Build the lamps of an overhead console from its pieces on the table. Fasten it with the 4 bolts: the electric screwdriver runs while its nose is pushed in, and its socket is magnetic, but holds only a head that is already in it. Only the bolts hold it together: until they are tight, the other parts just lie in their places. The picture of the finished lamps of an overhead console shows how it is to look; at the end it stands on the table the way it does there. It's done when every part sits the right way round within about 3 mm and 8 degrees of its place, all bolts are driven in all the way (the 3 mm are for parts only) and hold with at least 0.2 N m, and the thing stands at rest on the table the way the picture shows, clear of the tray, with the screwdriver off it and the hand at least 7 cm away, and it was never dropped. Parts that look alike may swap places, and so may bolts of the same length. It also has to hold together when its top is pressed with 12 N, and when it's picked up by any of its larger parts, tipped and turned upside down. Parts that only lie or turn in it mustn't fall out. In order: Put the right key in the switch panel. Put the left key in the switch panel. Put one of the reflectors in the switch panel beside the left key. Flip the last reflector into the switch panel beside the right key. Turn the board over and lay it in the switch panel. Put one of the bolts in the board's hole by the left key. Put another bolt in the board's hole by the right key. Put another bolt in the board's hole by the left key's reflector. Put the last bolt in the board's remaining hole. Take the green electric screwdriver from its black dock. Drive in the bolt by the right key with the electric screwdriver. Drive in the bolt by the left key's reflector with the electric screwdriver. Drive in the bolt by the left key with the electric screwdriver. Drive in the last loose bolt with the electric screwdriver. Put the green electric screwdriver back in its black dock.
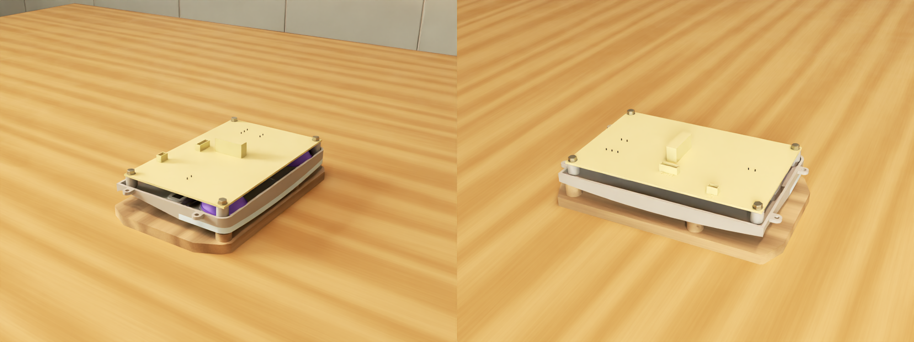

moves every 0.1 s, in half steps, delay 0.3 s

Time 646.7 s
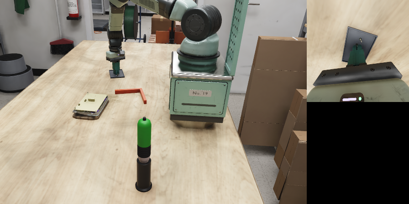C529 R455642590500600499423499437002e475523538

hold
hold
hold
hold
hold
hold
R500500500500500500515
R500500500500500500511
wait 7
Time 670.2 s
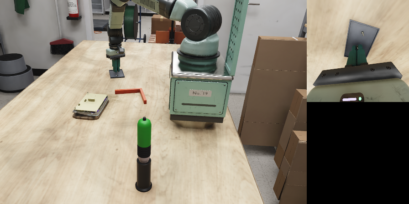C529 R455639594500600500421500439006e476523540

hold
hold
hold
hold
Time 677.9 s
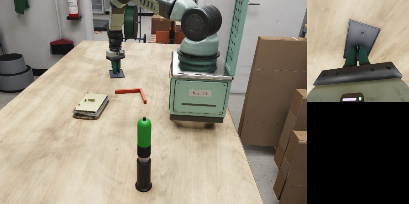C529 R455641594500600500421500439013e476525541

R509500487500498500500
R509502487500498500500
R509500491500496500500
R507500493
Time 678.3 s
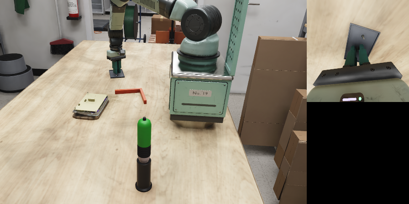C529 R456641592500600500422500438013e476523540

R504500496
hold
hold
hold
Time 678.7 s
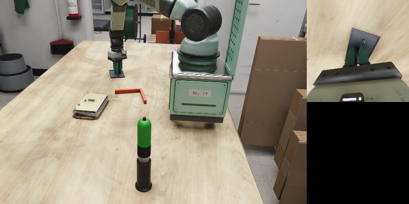C529 R458641590500600500423500436013e477521540

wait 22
R502500500
hold
R502502500
R502504500
R502506498
R500506498
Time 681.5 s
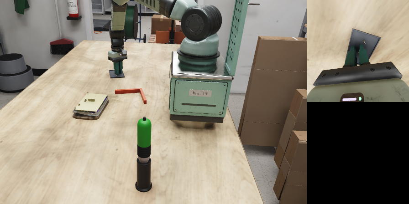C529 R458641590500600500423500436013e477521540

R500500500
hold
hold
hold
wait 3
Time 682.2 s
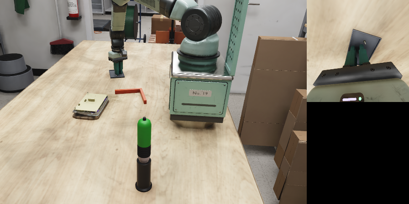C529 R458642590500600500423500436013e477521540

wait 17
R500500498
R498500498
hold
R498504500
R500506500
R500500500
hold
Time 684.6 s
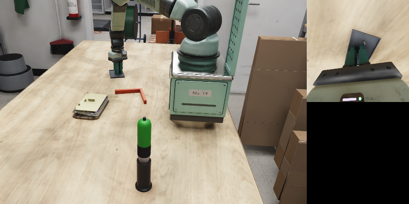C529 R458642590500600500423500436013e477521540

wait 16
R500500500500500500487
hold
hold
hold
hold
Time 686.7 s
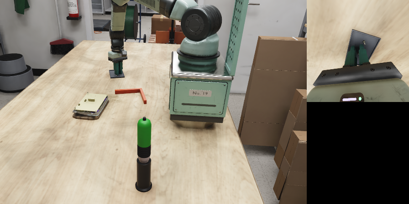C529 R458642590500600500423500436013e477521540

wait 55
R500498500
R500494500
R498488500
R498478500
R498468498
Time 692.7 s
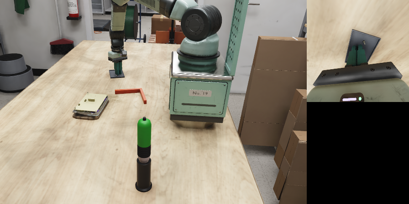C529 R458641590500600500423500436006e477521540

R497462490496502502500
R492460473490504503500
R488466451481508506500
R484472428473512510500
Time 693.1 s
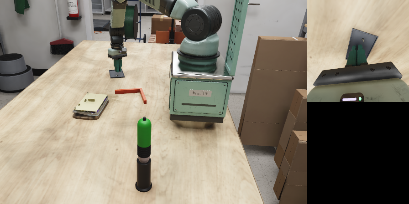C529 R458636589500600500423500436006e477518538

R482478404463516509500
R480484386455518506500
R483488372448518503500
R488488364442520499500
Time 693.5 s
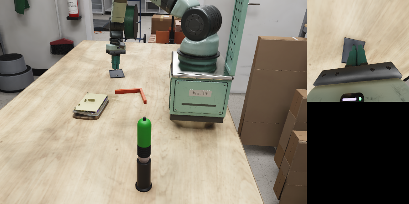C529 R455629578494599485419486443006e480511538

R492486363439518491500e495520508
R493484367437516485500
R497484371436514476500
R500482380434510468500
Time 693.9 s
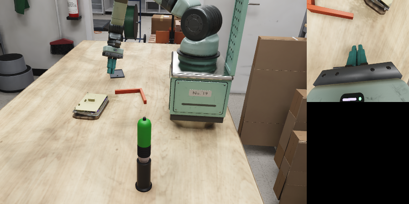C529 R452627552488587452413468463006e483509539

R506482386437504462500
R511484397443500461500
R512490411451498462500
R510500433461496466500
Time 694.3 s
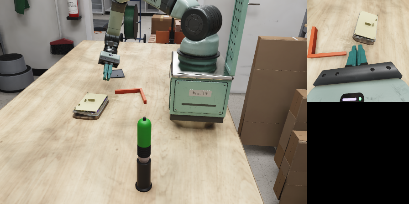C529 R451623526496559419405473485006e479517540

R506510450472496476500
R503518470483498485500
R501522484491500491500
R500522496
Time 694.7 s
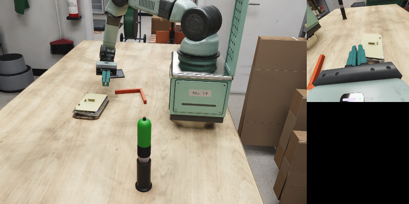C529 R453622509509529405401493489006e474530540

R498514500500500500500
R498508502
hold
hold
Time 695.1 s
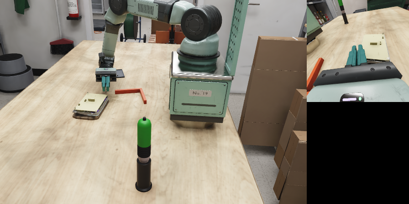C529 R453626506511523403401498489006e473538540

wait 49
R502502500
R502504498
R504506496
R503504494
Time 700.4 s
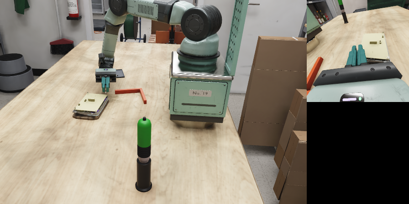C529 R453626507511523403401498488006e473539540

R502506496
R500506498
R500508500
R500508500
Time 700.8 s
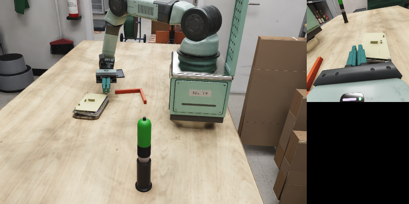C529 R453627506511523403401498489006e472540540

R500508500
R500500500
hold
hold
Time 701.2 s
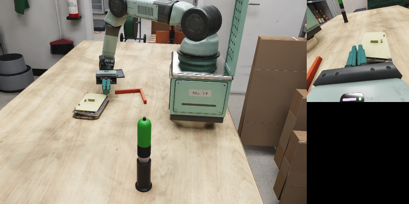C529 R453628506511523403401498488006e472541540

hold
hold
hold
hold
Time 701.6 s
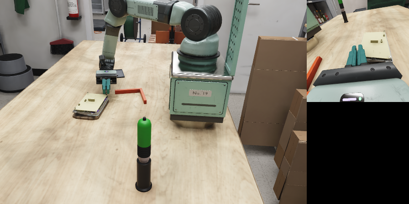C529 R453628506511523403401498489006e472541540

hold
hold
hold
hold
hold
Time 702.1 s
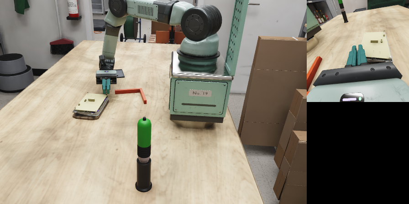C529 R453628506511523403401498488006e472541540

hold
hold
hold
hold
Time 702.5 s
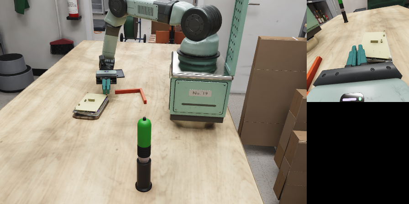C529 R453628506511523403401498488006e472541540

hold
hold
hold
hold
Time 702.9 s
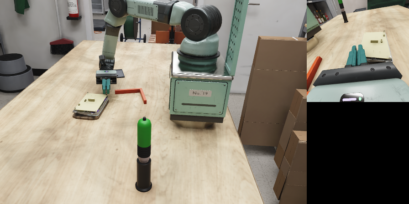C529 R453628506511523403401498488006e472541540

hold
hold
hold
hold
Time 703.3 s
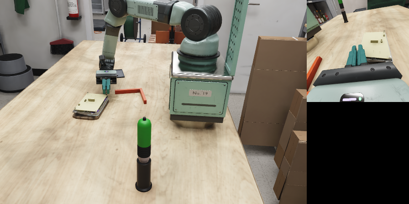C529 R453628506511523403401498488006e472541540

hold
hold
hold
hold
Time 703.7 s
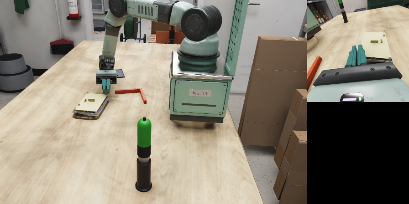C529 R453628506511523403401498488006e472541540

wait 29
R500498502
R500500502
R500504502
hold
R500504500
R500506502
R500506502
R502506502
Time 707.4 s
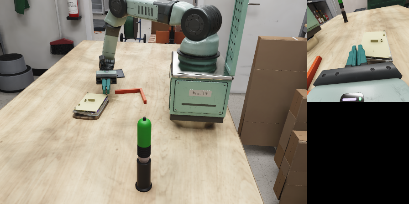C529 R453629506511523403401498488006e472541540

R502506500
R500500500
hold
hold
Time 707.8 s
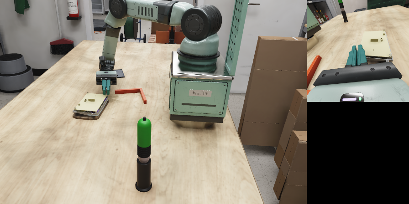C529 R453630506511523403401498489006e473542540

hold
hold
hold
hold
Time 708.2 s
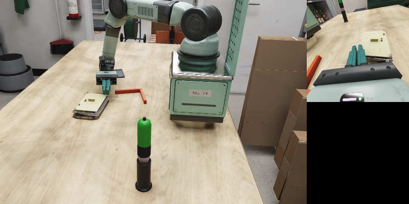C529 R453630506511523403401498489006e473542540

hold
hold
hold
hold
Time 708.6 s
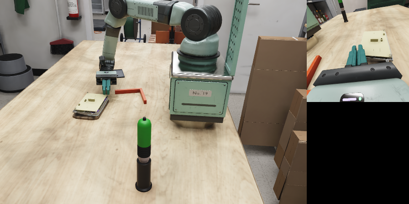C529 R453630506511523403401498489006e473542540

hold
hold
hold
R500500500500500500514
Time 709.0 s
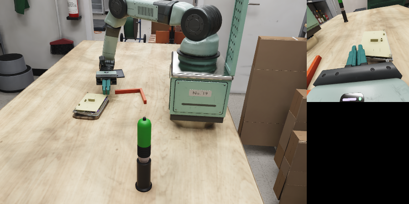C529 R453630506511523403401498489006e473542540

R500500500500500500512
hold
hold
hold
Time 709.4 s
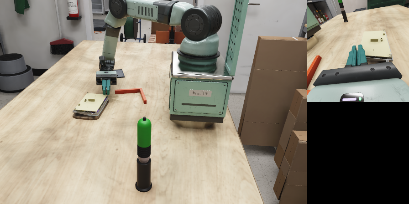C529 R453630506511523403401498489006e473542540

hold
hold
hold
hold
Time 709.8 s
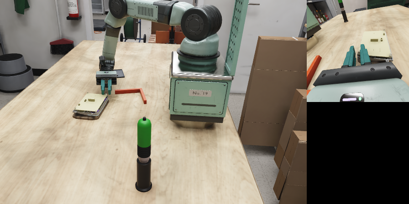C529 R453630506511523403401498489018e473542540

hold
hold
hold
hold
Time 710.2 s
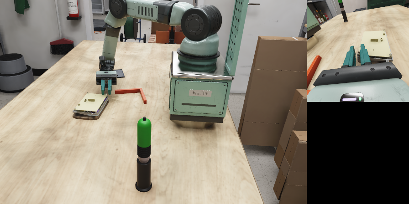C529 R453630506511523403401498489018e473542540

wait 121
R500498500
R500494500
R500488500
R500480502502500500500
R499472506506500505500
R497468516511502513500
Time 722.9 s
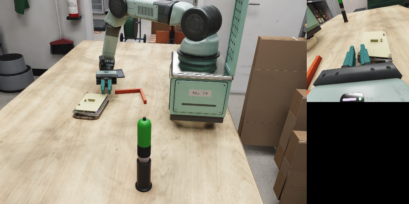C529 R453629506511523403401498489018e473541540

R495472530518502522500
R496482550527502530500
R494492568537500537500
R493498586547496542500
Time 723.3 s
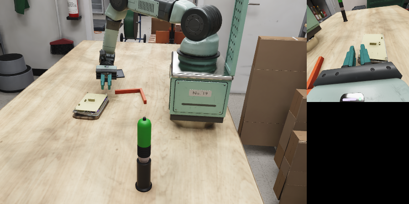C529 R453623508508529405401492489018e473534540

R492500598555492543500
R493504608561488541500
R496506612561484535500
R499504622564478530500
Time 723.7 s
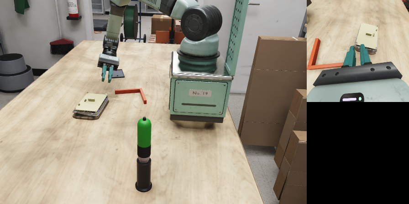C529 R452622523498556417406470482018e478520541

R501502629564474522500
R503500633563472513500
R505498633562470505500e490484473
R510498621554472499500
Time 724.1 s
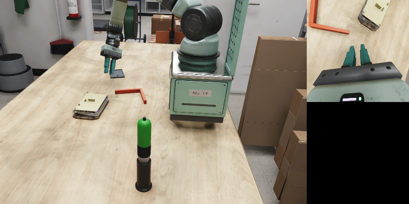C529 R452622547490585448419463456018e484507540

R511500601547474494500
R515504584537480491500
R513504559525486492500
R509504533512492495500
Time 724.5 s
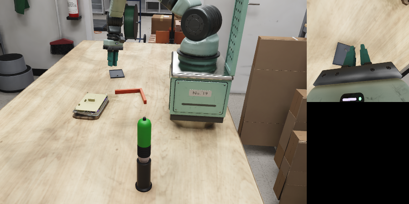C529 R453622573494598484431484429018e483503536

R503504514506496497500
hold
hold
hold
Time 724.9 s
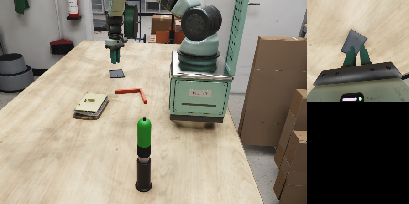C529 R456623584499600499438498421018e481505534

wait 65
R502502500
R502508498
R502520496
R500534496500502500500
R500544496
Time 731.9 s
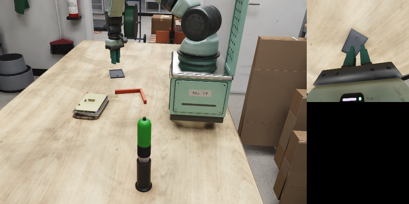C529 R456623584500600499438499421018e480505534

R502552496502502500500
R502550498
R500540502
R498528504
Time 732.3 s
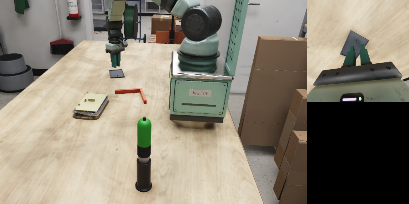C529 R456629583500600499437500422018e479509535

R498516502
R500510500
hold
hold
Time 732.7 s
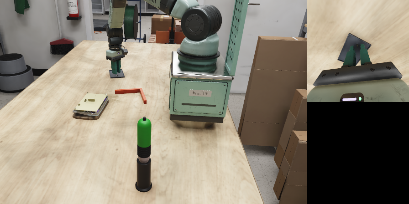C529 R456638583500600500437500422018e478515538

hold
hold
hold
hold
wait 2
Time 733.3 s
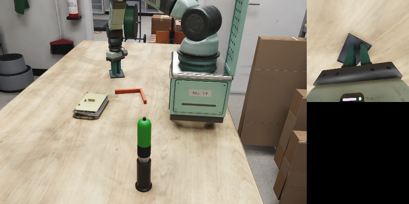C529 R456639583500600500437500422018e478516538

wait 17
R500500500500502500494
hold
R500500500500500500500
R500500500500500500504
hold
R502502502
hold
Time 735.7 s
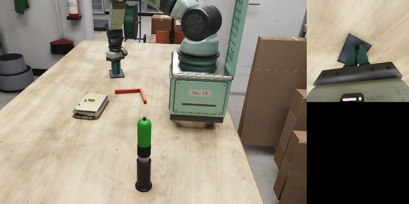C529 R456639583500600500436500423012e478516538

R500504502500498500500
R498506500
R500506500
R500504500
R500504500
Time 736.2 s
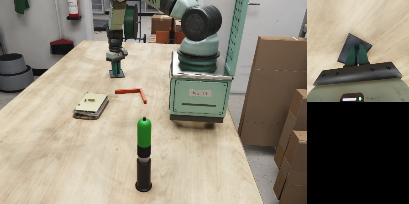C529 R456640584500600500437500422012e478516538

R500506500
R502508500
R502508500
R500506500
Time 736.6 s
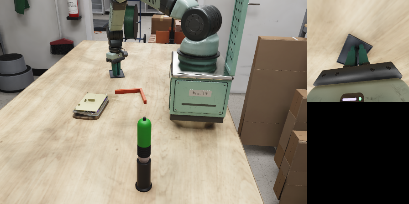C529 R456641584500600500437500422012e478517539

R500500500
hold
hold
hold
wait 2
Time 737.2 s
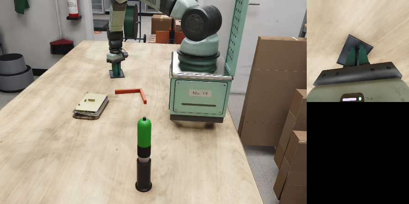C529 R456642584500600500437500422012e478518539

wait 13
R498500500500500500488
hold
R500500500
hold
hold
hold
hold
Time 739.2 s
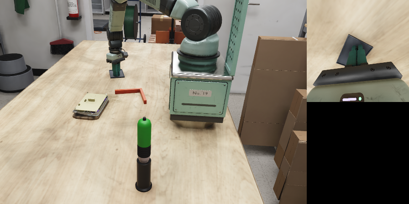C529 R456642584500600500437500422006e478518539

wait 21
R500496500
R500490500
R500486502500502500500
R497484508
R495486514500504500500
R495492516500504500500
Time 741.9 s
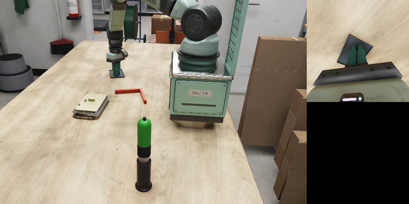C529 R456640584500600500437500422006e478517539

R495502514500504500500
R497510510500504500500
R497512506
R500512502
